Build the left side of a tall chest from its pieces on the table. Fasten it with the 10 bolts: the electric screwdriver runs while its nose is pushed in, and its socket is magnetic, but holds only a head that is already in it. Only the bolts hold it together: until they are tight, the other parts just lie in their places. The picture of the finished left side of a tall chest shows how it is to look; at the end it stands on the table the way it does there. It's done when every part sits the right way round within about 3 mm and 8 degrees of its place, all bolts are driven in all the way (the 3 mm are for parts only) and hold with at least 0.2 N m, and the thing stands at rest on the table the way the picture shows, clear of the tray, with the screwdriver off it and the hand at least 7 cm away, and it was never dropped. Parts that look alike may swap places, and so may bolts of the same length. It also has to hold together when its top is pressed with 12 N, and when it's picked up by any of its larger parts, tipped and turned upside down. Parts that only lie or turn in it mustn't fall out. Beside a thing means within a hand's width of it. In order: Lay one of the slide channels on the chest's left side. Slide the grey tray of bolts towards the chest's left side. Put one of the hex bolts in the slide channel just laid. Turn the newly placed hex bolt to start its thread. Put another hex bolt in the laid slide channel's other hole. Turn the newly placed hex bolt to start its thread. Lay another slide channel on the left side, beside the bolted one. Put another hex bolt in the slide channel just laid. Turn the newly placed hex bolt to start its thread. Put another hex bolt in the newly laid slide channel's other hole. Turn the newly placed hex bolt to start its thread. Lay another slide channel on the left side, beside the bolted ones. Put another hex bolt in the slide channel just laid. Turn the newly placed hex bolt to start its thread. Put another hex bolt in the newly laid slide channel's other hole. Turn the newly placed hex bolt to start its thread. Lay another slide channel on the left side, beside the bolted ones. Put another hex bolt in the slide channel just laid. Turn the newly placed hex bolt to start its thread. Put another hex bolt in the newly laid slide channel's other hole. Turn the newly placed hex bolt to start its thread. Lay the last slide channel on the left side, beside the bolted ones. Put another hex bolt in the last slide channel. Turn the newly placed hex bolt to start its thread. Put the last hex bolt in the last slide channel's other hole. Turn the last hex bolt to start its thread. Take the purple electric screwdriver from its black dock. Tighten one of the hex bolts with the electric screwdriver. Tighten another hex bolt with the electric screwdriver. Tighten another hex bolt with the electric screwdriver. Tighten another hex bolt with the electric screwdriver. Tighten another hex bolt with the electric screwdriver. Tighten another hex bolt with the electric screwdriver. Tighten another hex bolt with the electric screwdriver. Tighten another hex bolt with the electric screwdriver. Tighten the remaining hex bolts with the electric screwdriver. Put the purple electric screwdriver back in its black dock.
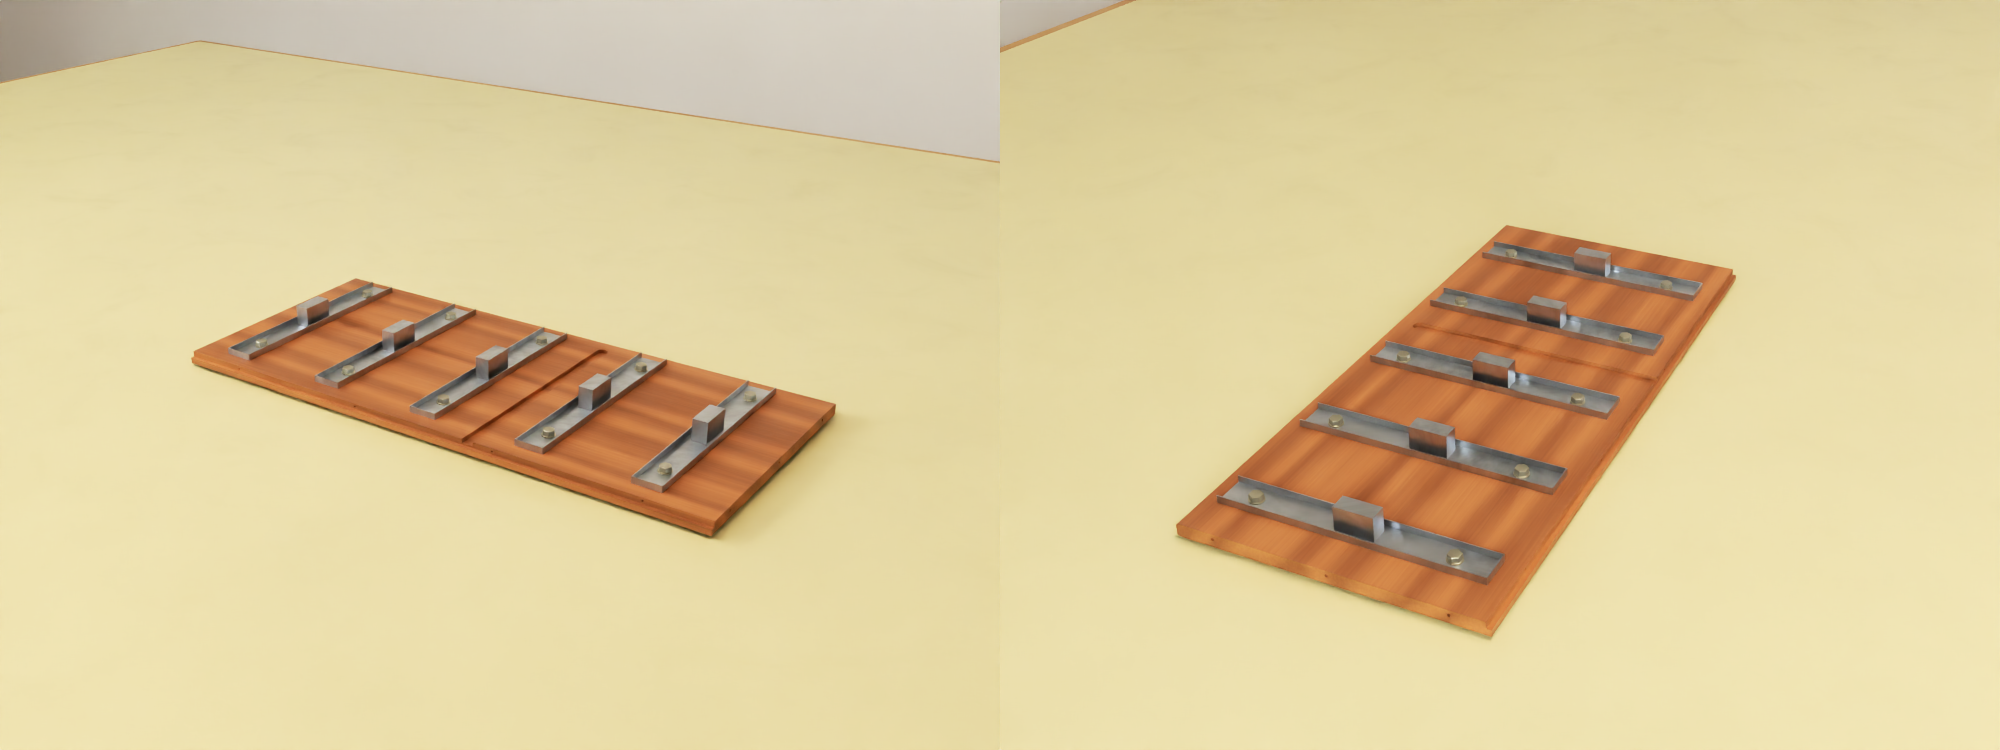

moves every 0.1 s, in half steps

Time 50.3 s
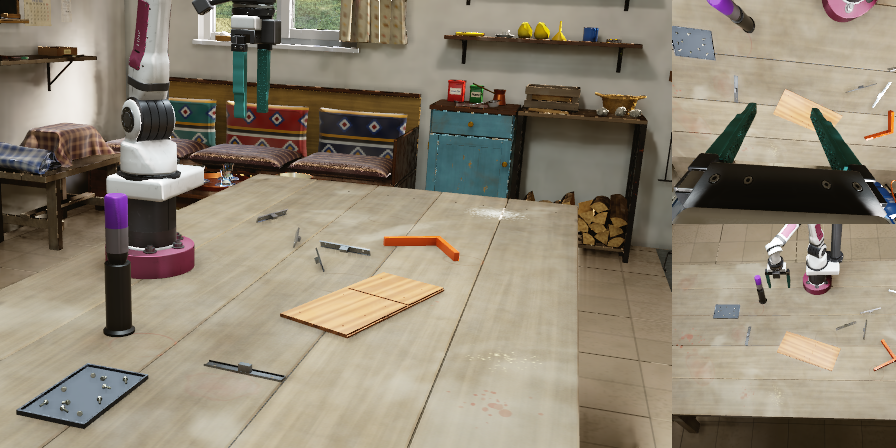C514 R467535560501600500528500596080

hold
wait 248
R500494496500498500500
R502486486500496500500
R502506472500490500500
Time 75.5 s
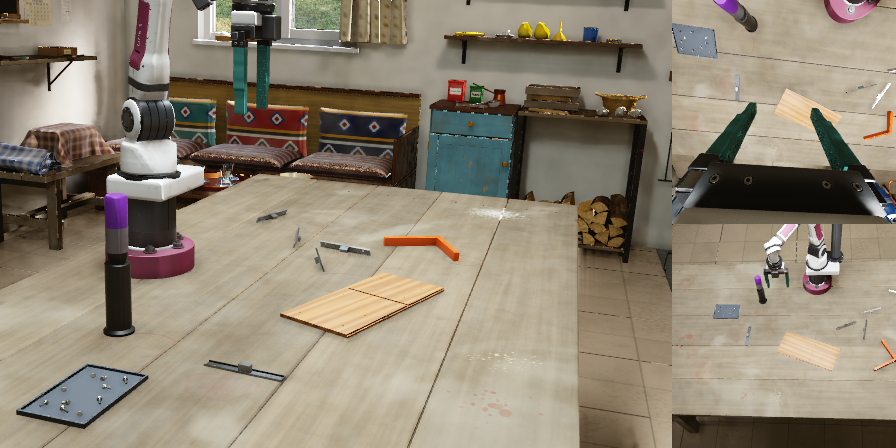C514 R467534558501600500526500597080

R503542458500480500460
R503566449500472500460
R504574446500466500460
R504576446497460499463
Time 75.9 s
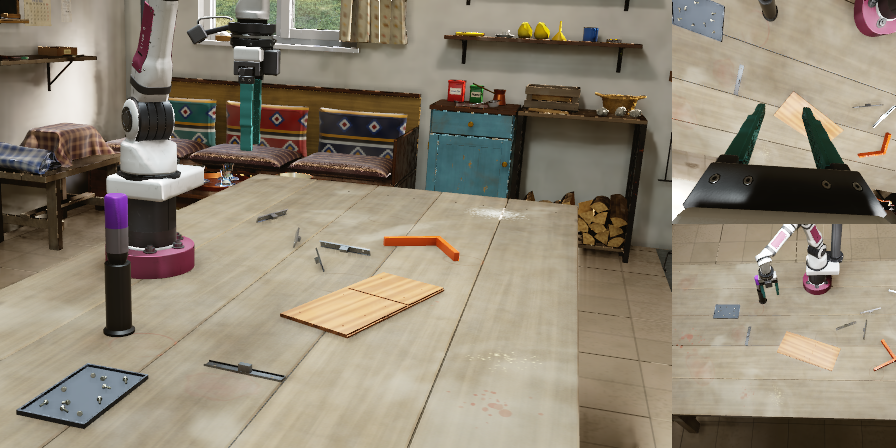C514 R468548547500600501504499600047

R507578447497456499500
R507580447497454499500
R503580445497452499500
R502578443497450499500
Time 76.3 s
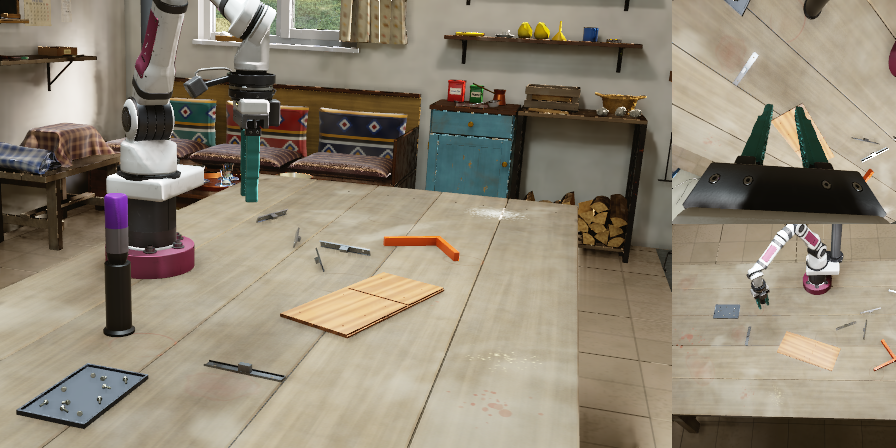C514 R469566536500600501469499595032

R505578444497448499500
R505578444497448499500
R506576445497450499500
R504576446497452499500
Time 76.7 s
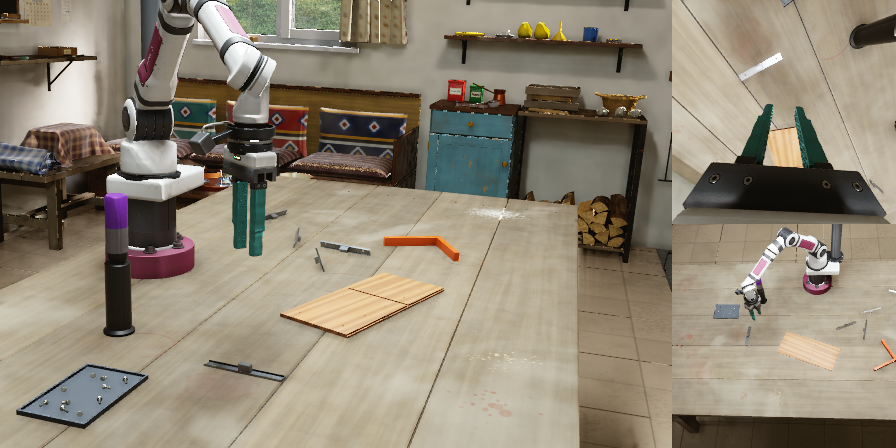C514 R470582524499600501435498576032

R504576446496452497500
R507576447496454497500
R505580448497458499500
R503578449497464499500
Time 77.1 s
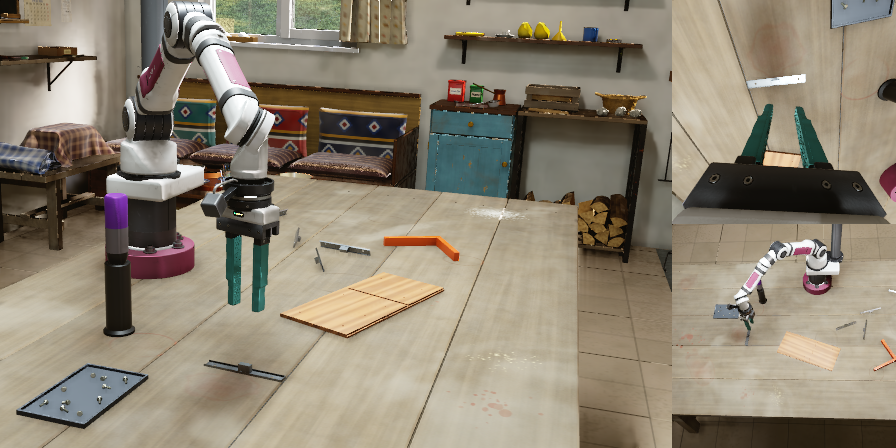C514 R471600513499600501414499551032

R505570453497470499500
R504558464497478499500
R503550479497486499500
R502534490497492499500
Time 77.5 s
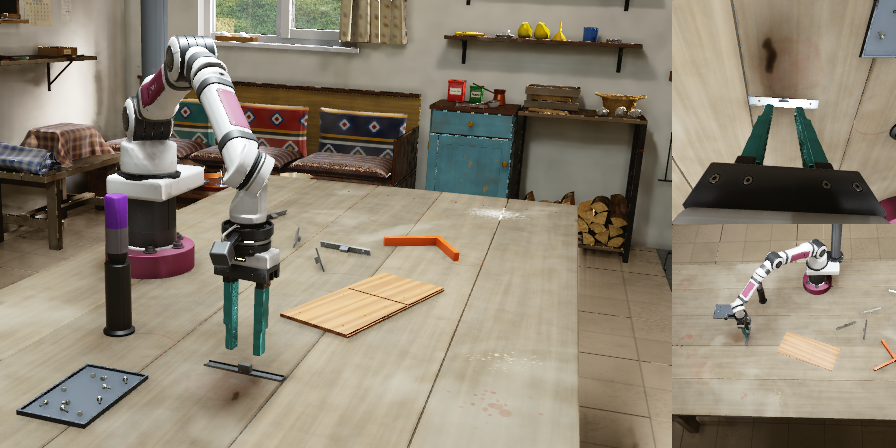C514 R472612506499600501408499538032

hold
R502502499499498498500
hold
hold
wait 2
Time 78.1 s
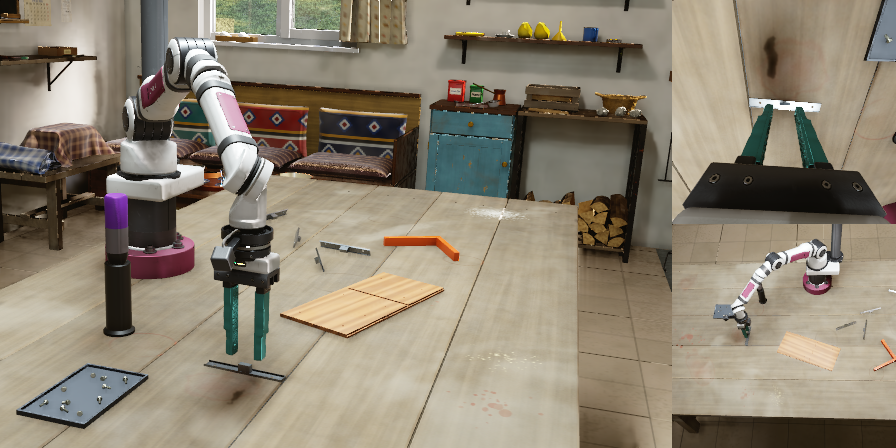C514 R472612506500600500407500537032

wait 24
R498502501500500500495
R498508501
R499510503
R499512503500498500500
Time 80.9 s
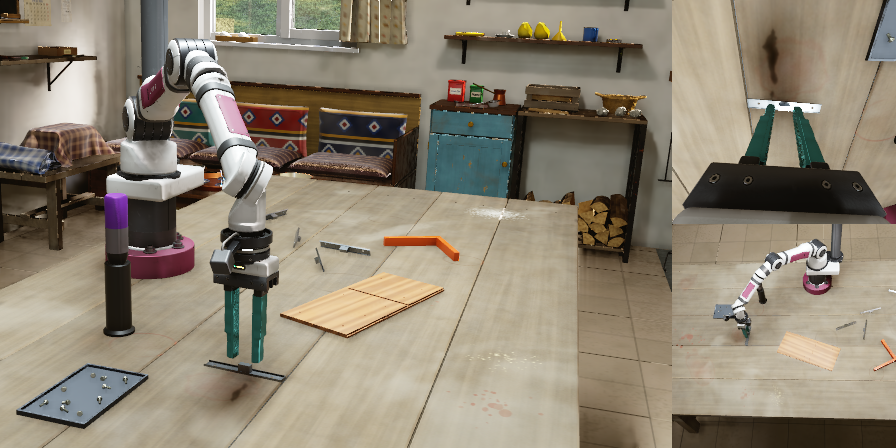C514 R472614506500600500407500537027

R501512502
R500512500
R500510500
R500510500
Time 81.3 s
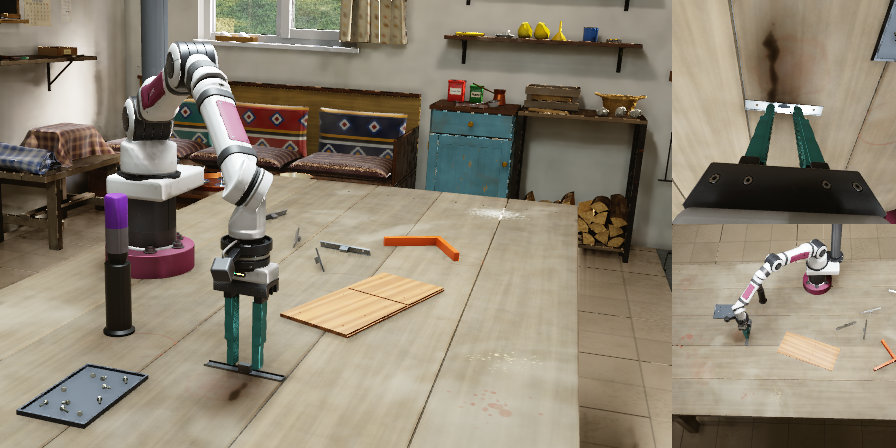C514 R472616506500600500407500536027

R500510500
R500508500
R500506500
R500500500
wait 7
R500498500500500500473
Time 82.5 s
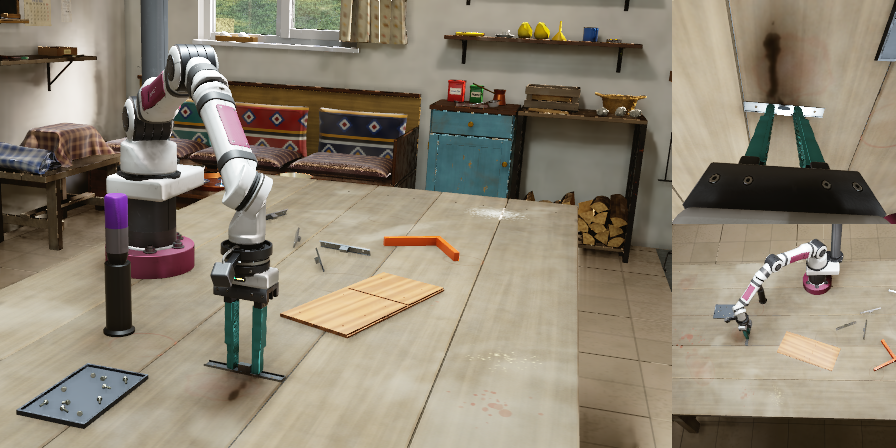C514 R472618507500600500407500536027

hold
hold
hold
hold
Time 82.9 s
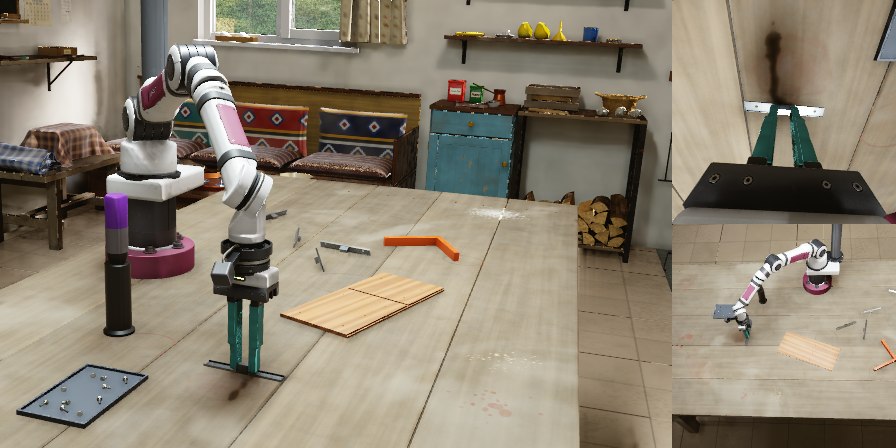C514 R472618507500600500407500536017

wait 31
R500496500
R502476504
R506458512
R523454536500502500500
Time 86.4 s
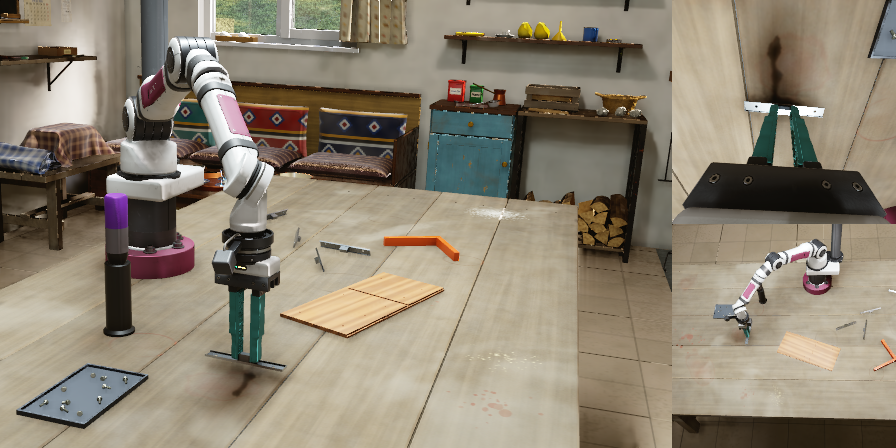C514 R472613508500600500407500536017

R536460558
R546466573503504501500
R551472582503506501500
R553478583503506501500
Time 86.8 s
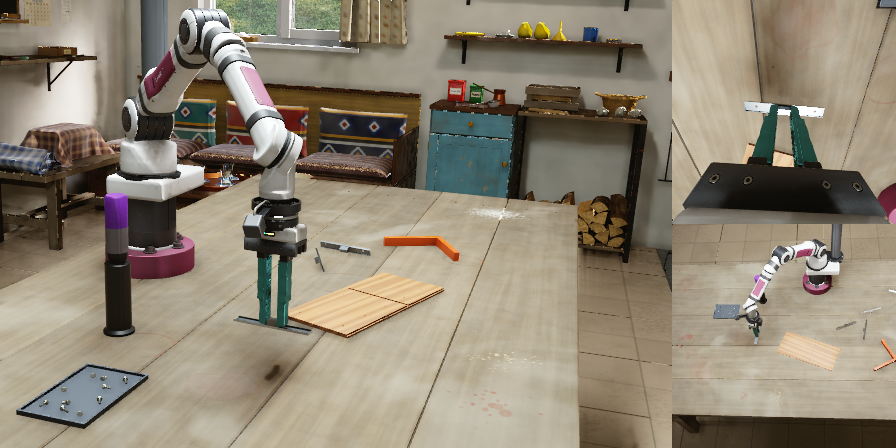C514 R482605522500600499408500539017

R555482582502506499500
R554486585502506499500
R555490586502508499500
R554496585502508499500
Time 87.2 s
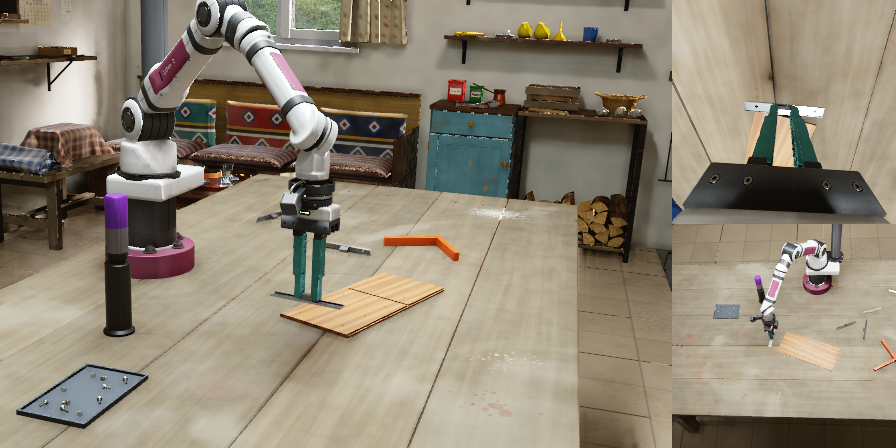C514 R494602541500600499410500543017

R553500583503508501500
R553502583503508501500
R554502585502508499500
R556502584504508498500
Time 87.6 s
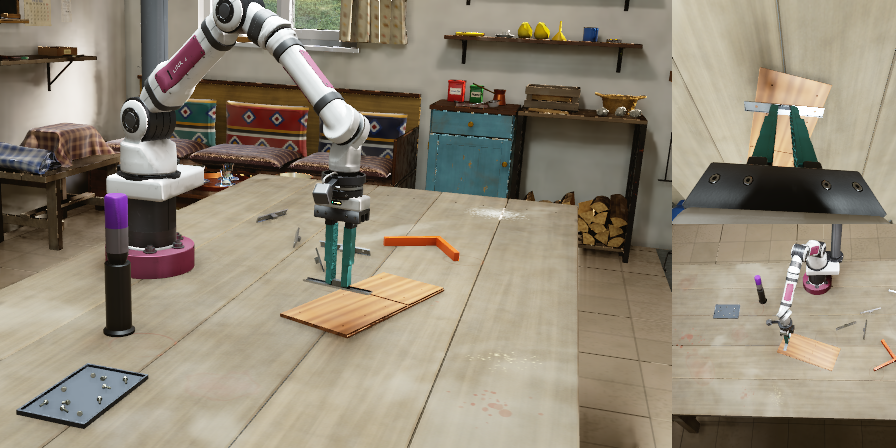C514 R505602559499600499413500549017

R556504584504508498500
R556504584502508499500
R559504585502508499500
R559506585502508499500
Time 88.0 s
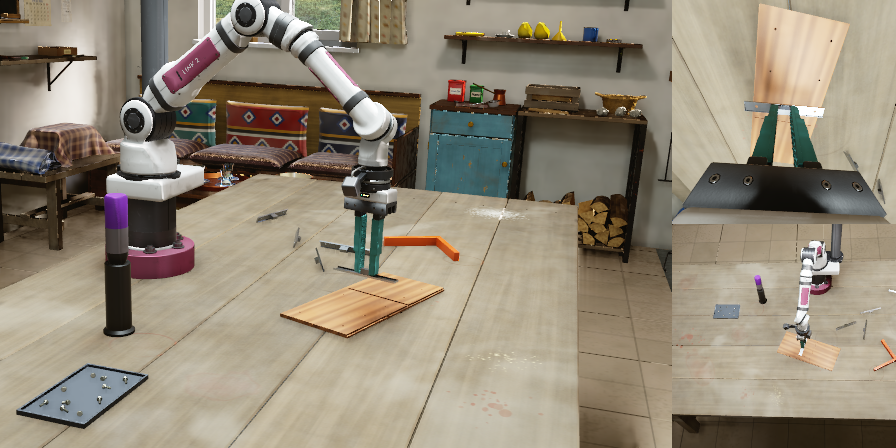C514 R518602577499600500416499554017

R558508583501506497500
R556508584501506497500
R554512585502506499500
R550514578502506499500
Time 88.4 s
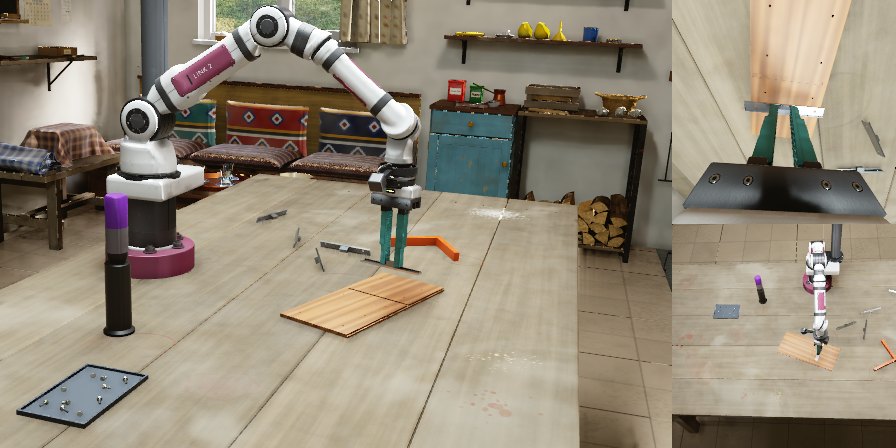C514 R530604595499600499418499558017

R542518566
R531526547501502497500
R519530529
R509520513502502499500
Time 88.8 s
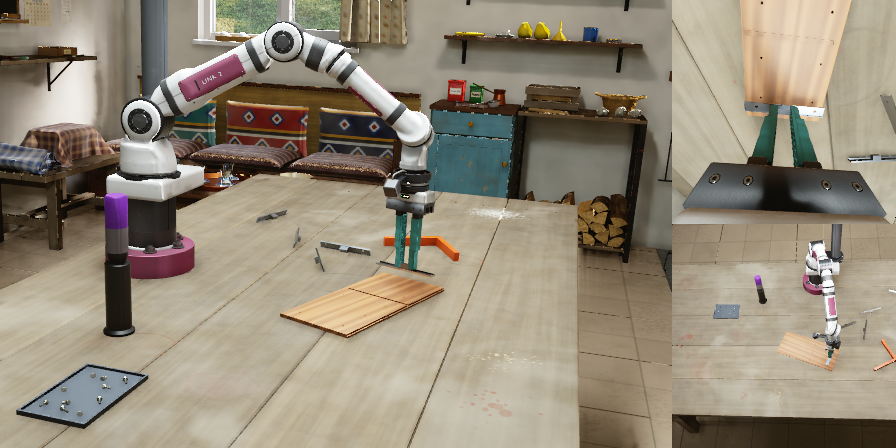C514 R536609605499600500419500559017

hold
hold
hold
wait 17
R499504498
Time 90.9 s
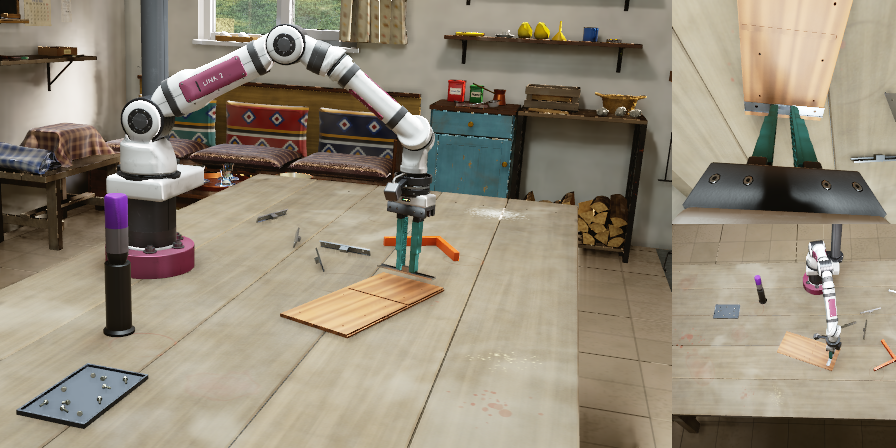C514 R537610606500600500420500560017

R497512495
R494516492
R493516490
R495516494
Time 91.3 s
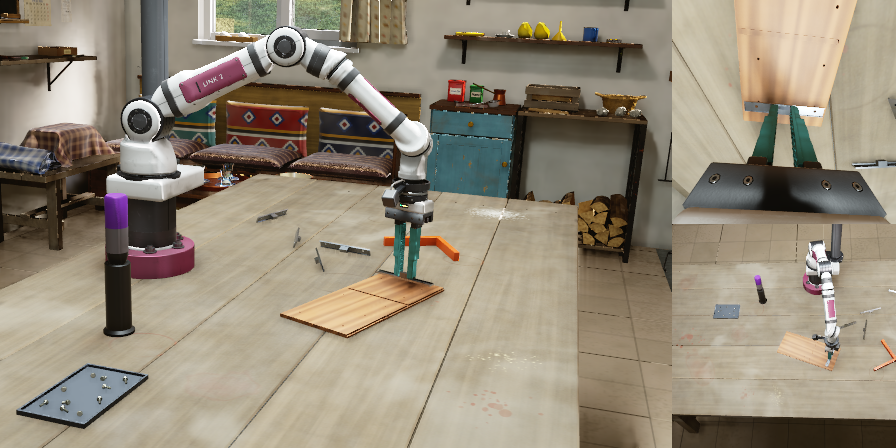C514 R536613605500600500420500560017

R496514497
R499508498
R500506500
hold
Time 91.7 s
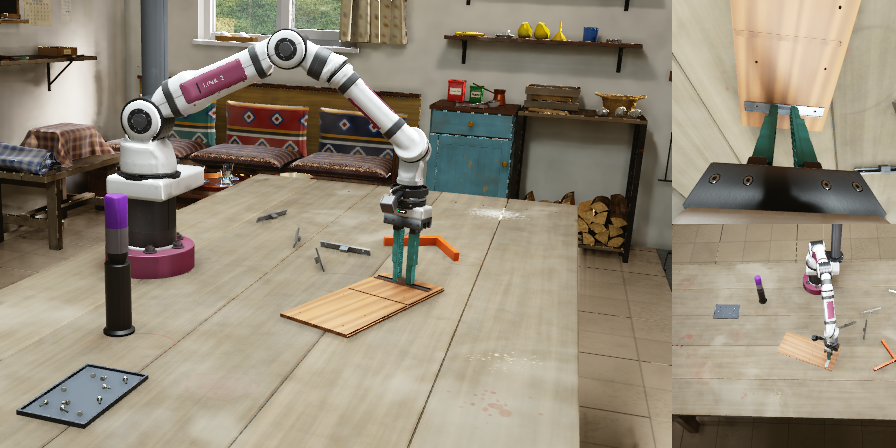C514 R535615604500600500420500560017

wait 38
R500502500500500500514
R500502500500500500510
hold
hold
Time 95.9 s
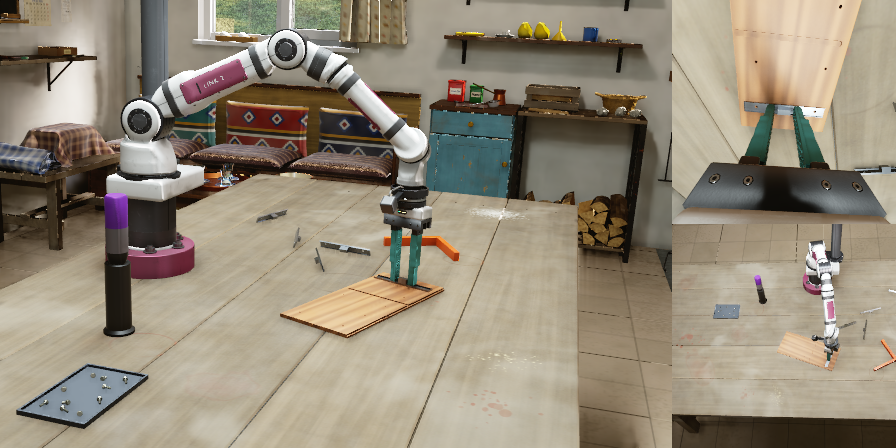C514 R535616604500600500420500560027

hold
R496488496
R487470488500502500500
R472464472498506501500
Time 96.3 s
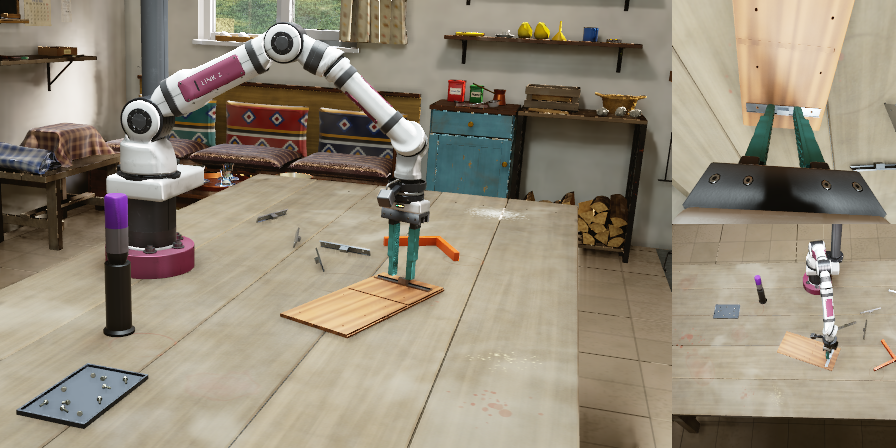C514 R533612602500600500421500561027

R451470448496512502500
R437476433497516504500
R429480431496518504496
R426484430496520504500
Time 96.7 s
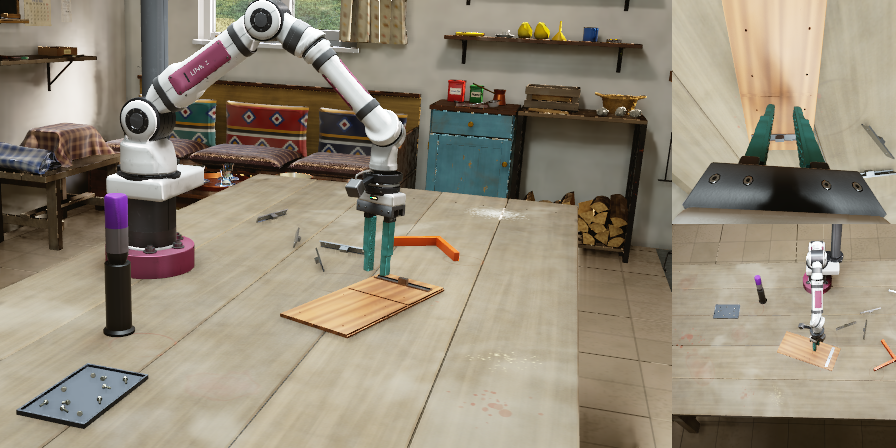C514 R519607588499600498429501570027

R425488428495522507500
R425490428496524509500
R425490428495526507500
R424492426493528508500
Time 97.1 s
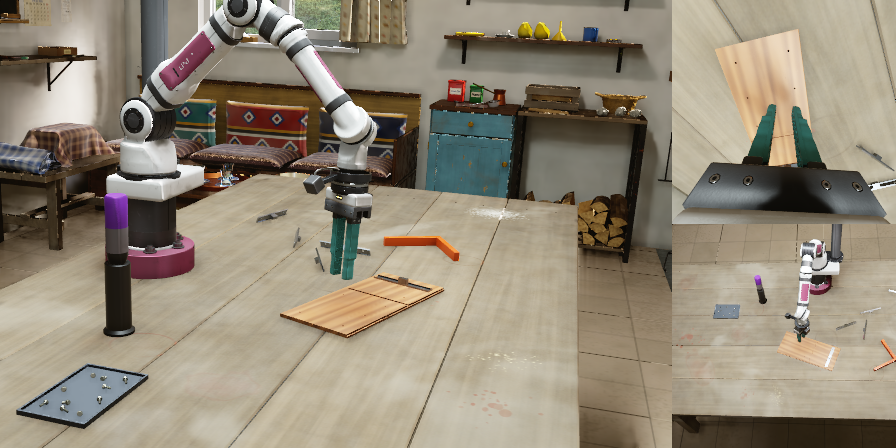C514 R503604572494600496443500582023

R424496426494528510500
R425498428494528510500
R427500427494530510500
R427500427496530511500
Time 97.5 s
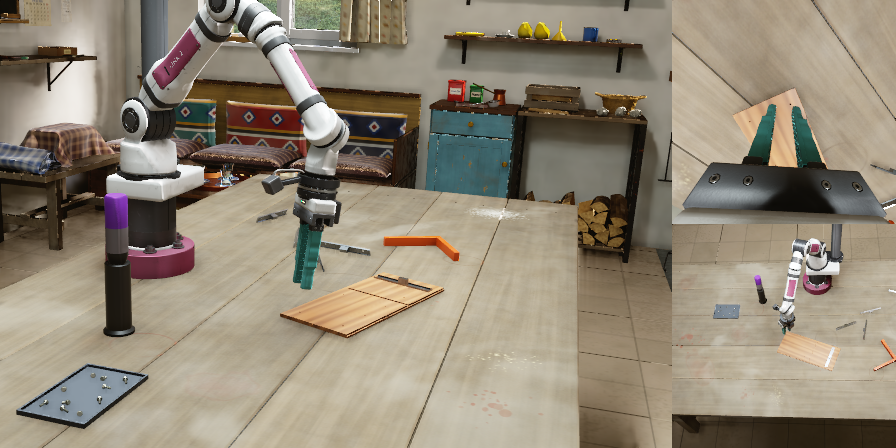C514 R489604558488599494459500591023

R428500429496530511500
R428500429496530511500
R425496428496530511500
R425498428496530511500
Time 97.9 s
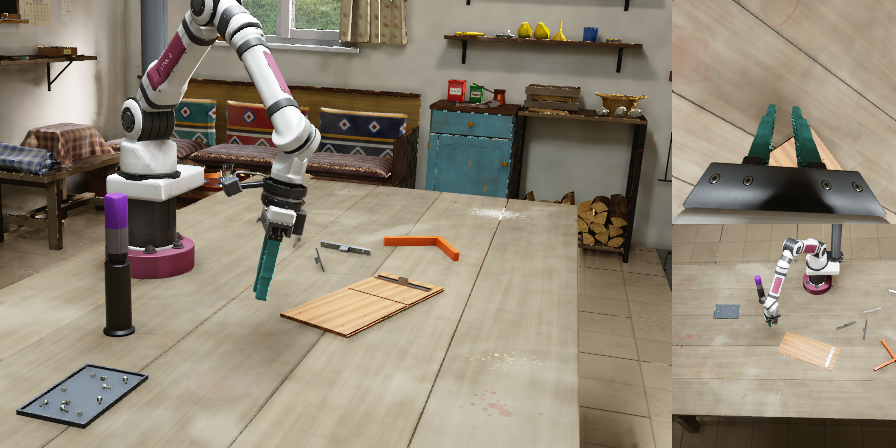C514 R471603541480598497484499599023

R429502426496530511500
R430506428496528511500
R426506430498526510500
R426506430498526510500
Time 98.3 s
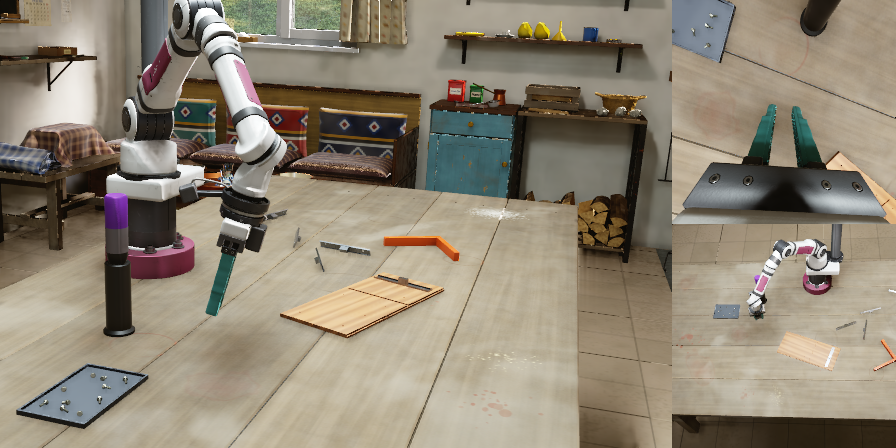C514 R455604525473596502505499600023

R425508428497524508500
R424510426499522507500
R423510427499522507500
R426512430499520507500
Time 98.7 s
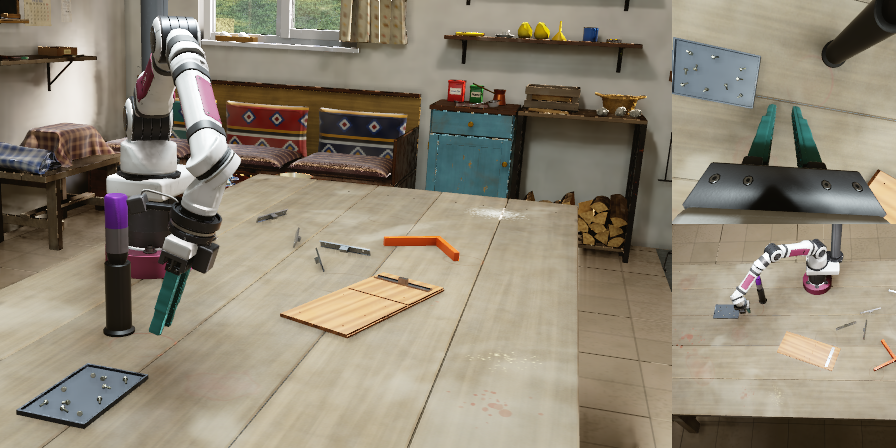C514 R439606510470595508522499598023

R436516436498514505500
R450522449498510505500
R466528463500508504500
R482524478499506503500
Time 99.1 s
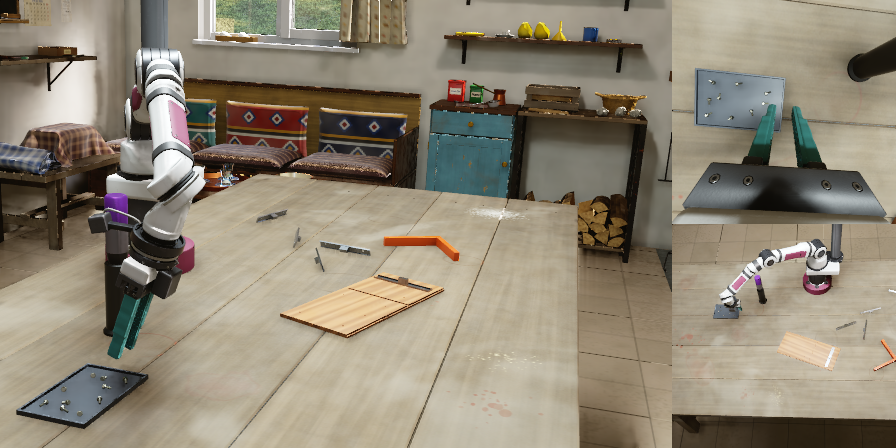C514 R429611500468594511530499596023

hold
hold
hold
hold
hold
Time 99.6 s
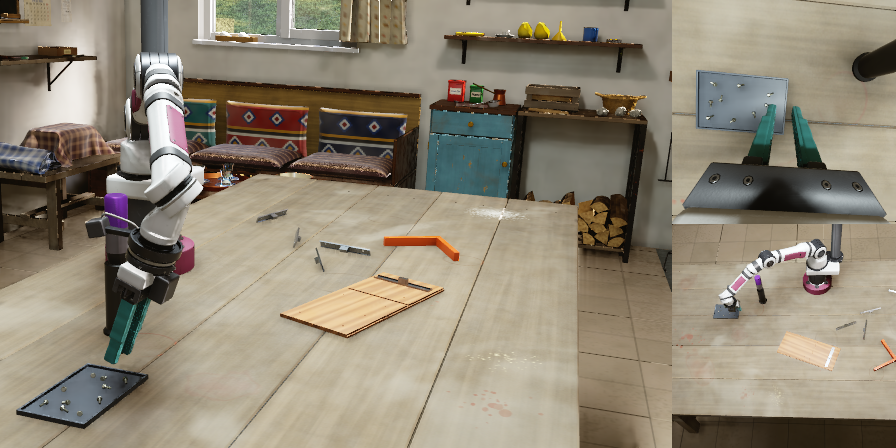C514 R429612500467594511530500595023

hold
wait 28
R498502501500500500494
R498506501
R498508501
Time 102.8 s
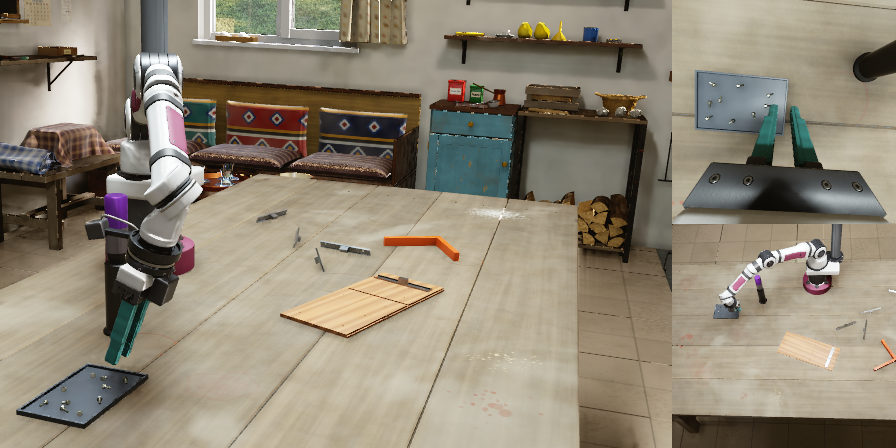C514 R428613500467594511530500595017

R498510501500500500493
R498512501
R497512504
R497512504
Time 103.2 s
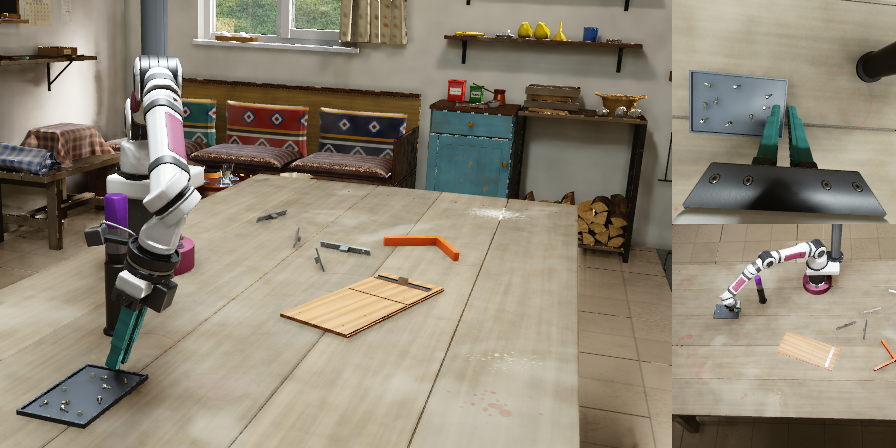C514 R428615500467594511530500595011

R498510501
R500510500
R500506500
R501504502
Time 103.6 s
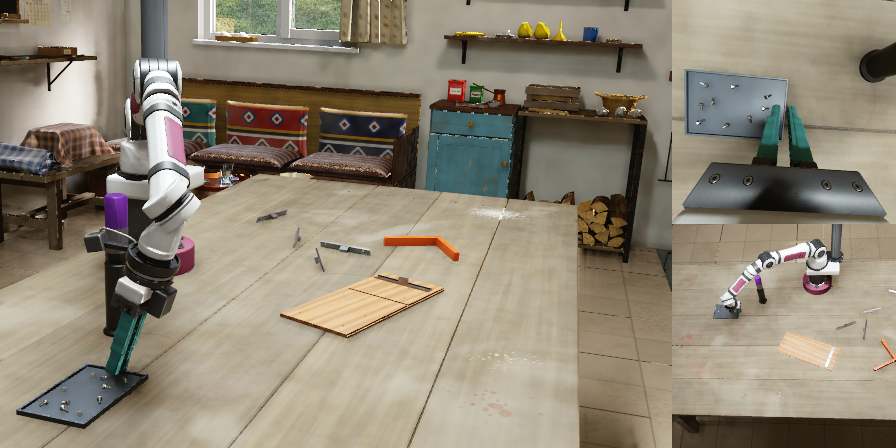C514 R428617500467594511530500595011

R500504500
R500506500
R500500500
hold
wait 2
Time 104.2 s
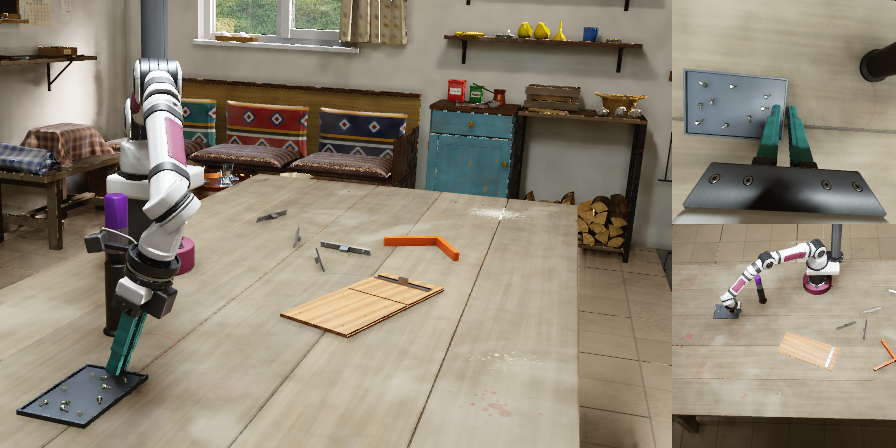C514 R428617500467594511530500595011

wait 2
R500500500500500500497
hold
R500500500500500500497
R500500500500500500497
hold
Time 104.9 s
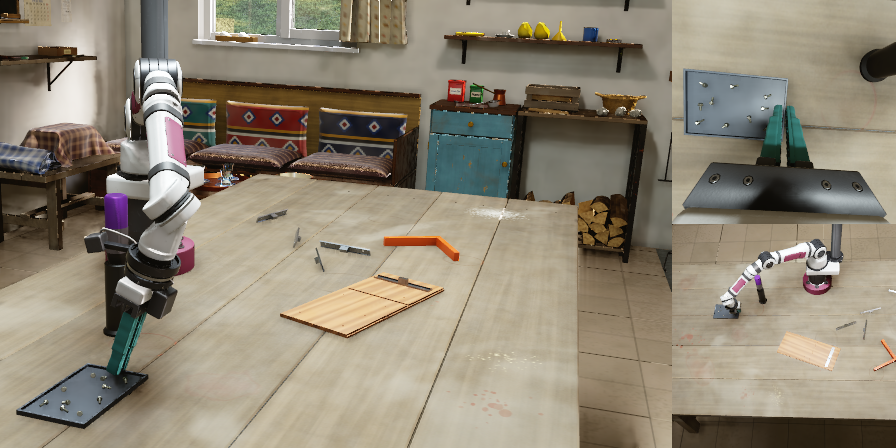C514 R428617500467594511530500595005

hold
R500500500500500500504
R499500498498500501504
hold
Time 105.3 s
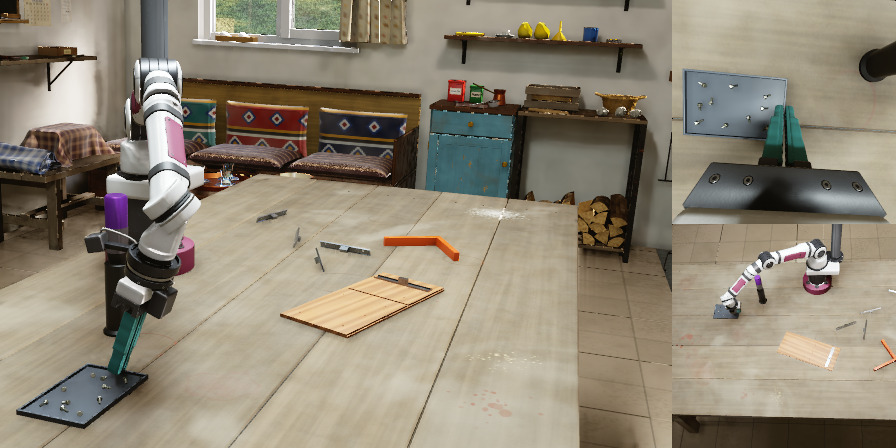C514 R428617501467594511530500595003

hold
hold
hold
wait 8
R498500501
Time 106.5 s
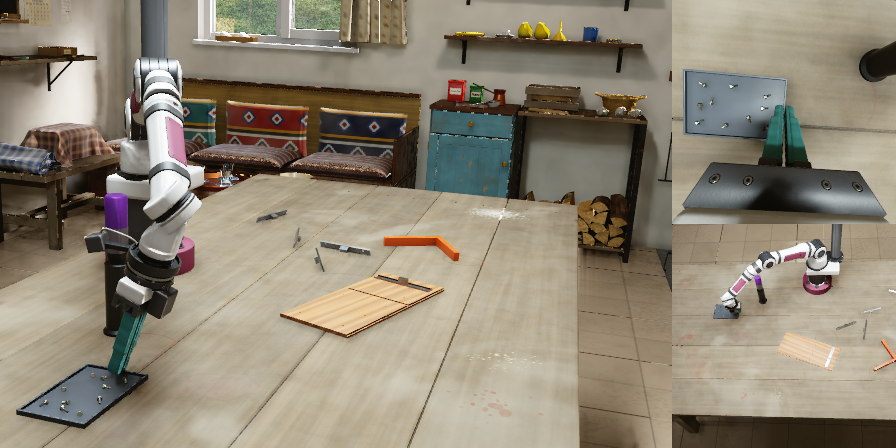C514 R428617501467594511530500595003

R500502504
R500502513
R501502524502500499500
R504504534
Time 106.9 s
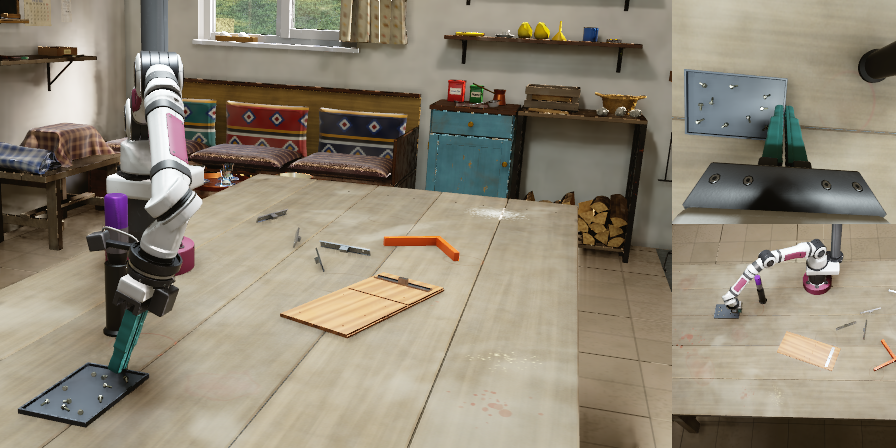C514 R428617502468594509529501596003

R505504540
R505504545
R505504549
R506500551
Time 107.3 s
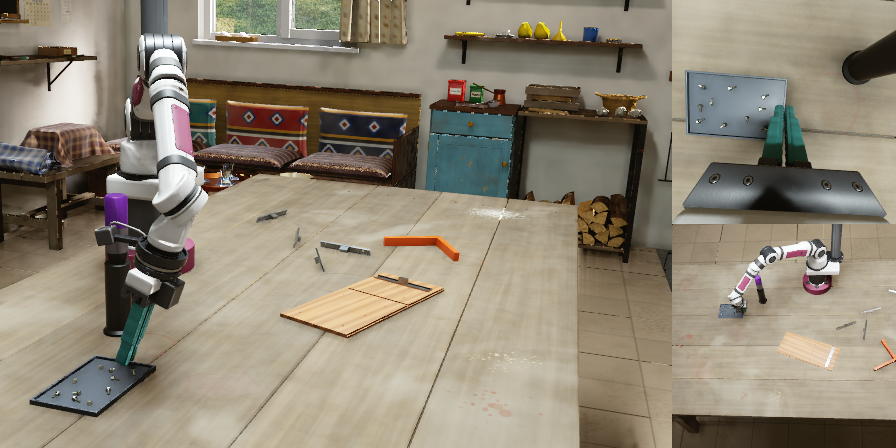C514 R429617509467594508529502596003

R505502549
R505502540
R504504538
R503506532
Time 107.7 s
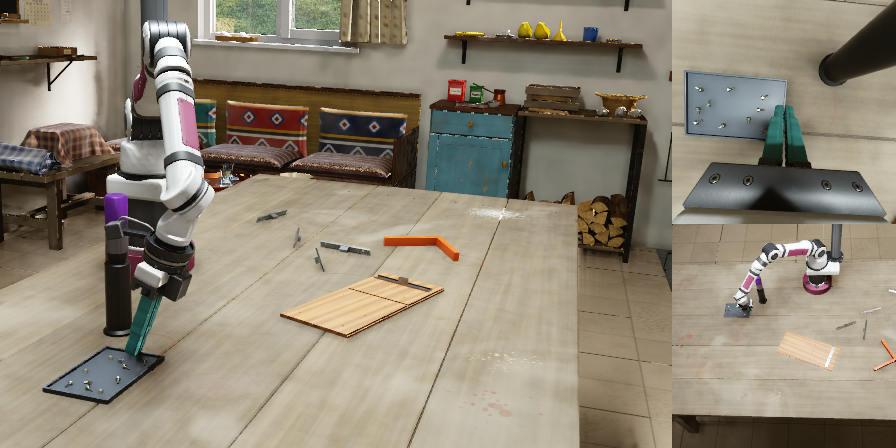C514 R430617517468594509530501596003

R502504521
R502504517
hold
hold
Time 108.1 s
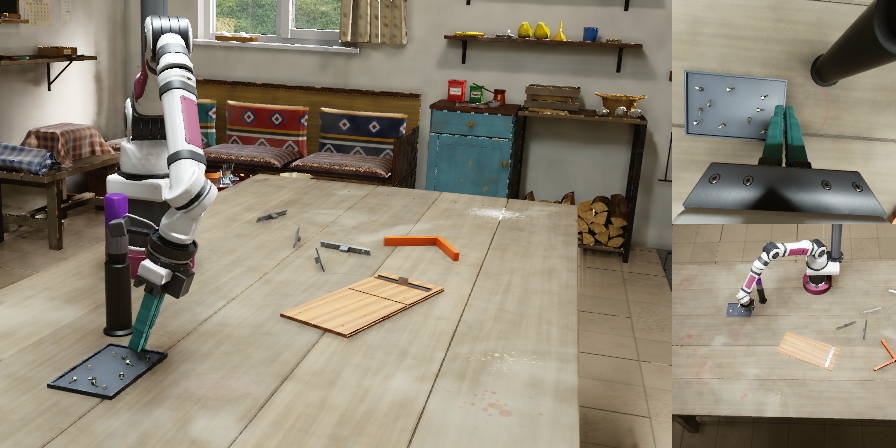C514 R430617519467594509530501596003

R499504507
hold
hold
hold
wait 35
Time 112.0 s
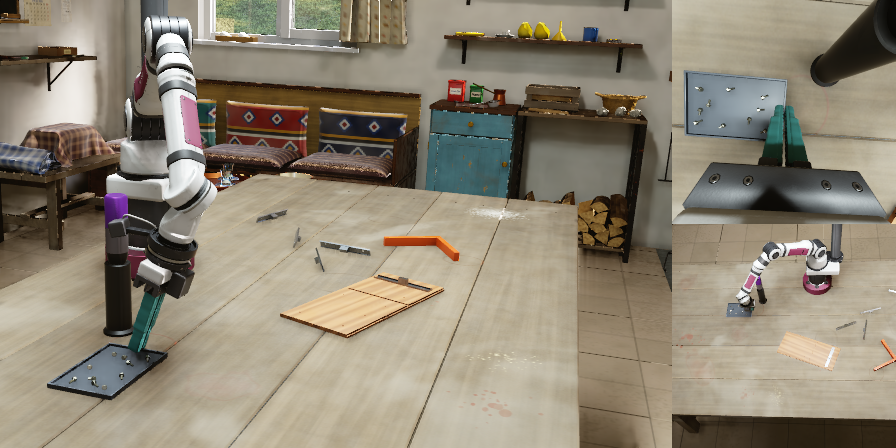C514 R430617519468594509530501595003

hold
hold
hold
hold
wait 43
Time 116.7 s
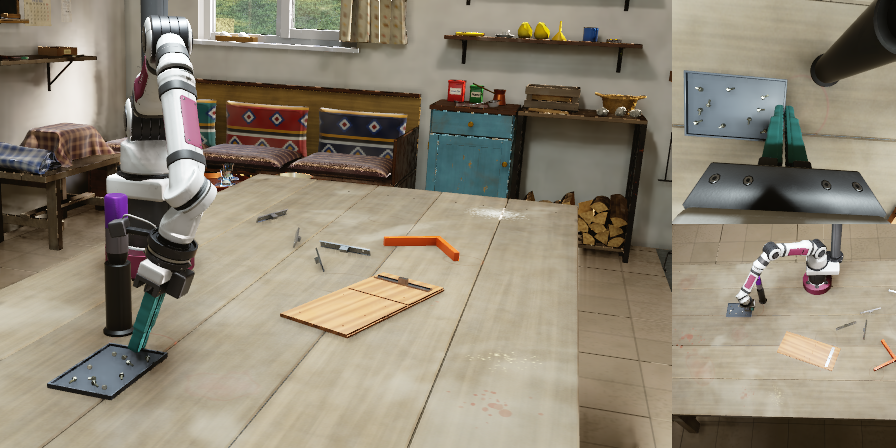C514 R430617519468594509530501595003

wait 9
R499508507503500501514
R499508507503500501508
hold
hold
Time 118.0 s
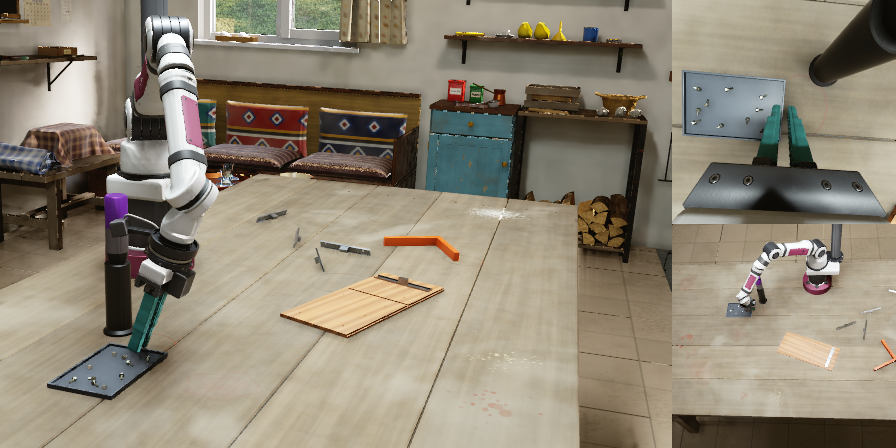C514 R430617520467594509530501596010

R503500496499506498500
R511488486495514494500
R520478469486530489500
R533478454476550483500
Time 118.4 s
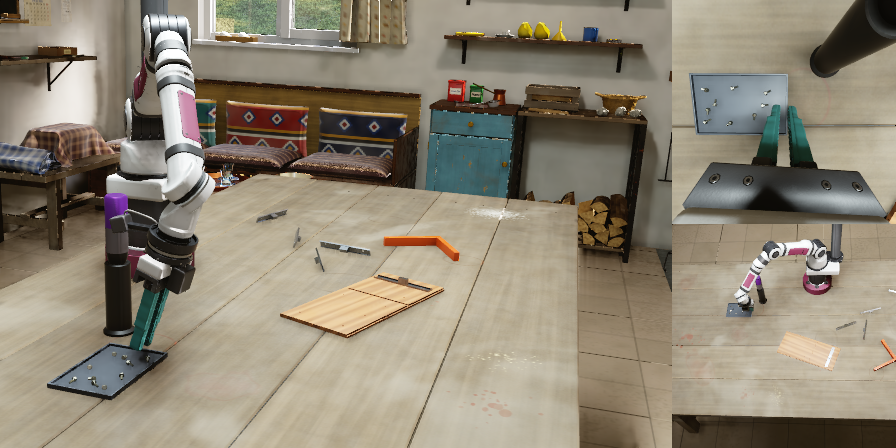C514 R433615516472596508541504591011

R533484445470564477500
R527486442469572473500
R508494445472572472512
R481504454478568471500
